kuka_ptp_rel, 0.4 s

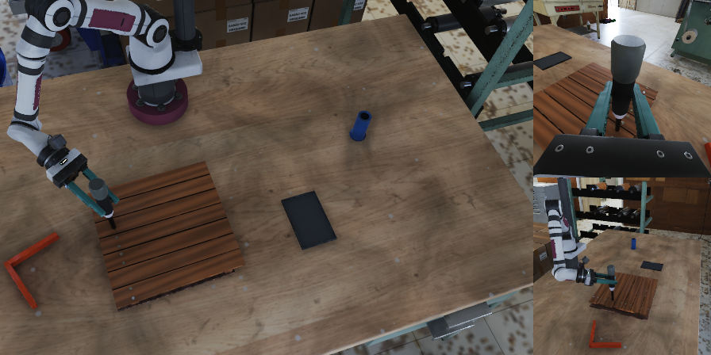R joints 57 44 111 54 88 1, 393 -188 169, 79 53 -31, 56 -83 -1, 29. Camera 1003 -117 1210, -47 24 -85, 32 94 8

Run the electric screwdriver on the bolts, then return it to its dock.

PTP_REL {A1 0.09, A2 0.48, A3 -0.22, A4 0.00, A5 0.00, A6 -0.27}
GRIP(0.4)
